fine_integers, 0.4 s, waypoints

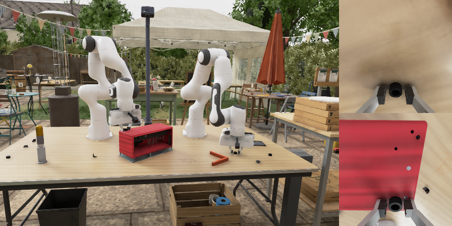R 443 -149 928, 0 0 -100, 60 -80 0, 28. L 462 518 776, 1 0 -100, -34 -94 0, 32. Camera 1767 -81 1281, -97 14 -19, 13 99 2
44268,-14920,92770,-29789,-9847,-27,2822,46161,51812,77554,-30944,5364,-118,3156

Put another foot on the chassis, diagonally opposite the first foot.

44269,-14918,92774,-29784,-9851,6,2823,46166,51818,77571,-30948,5364,-124,2856
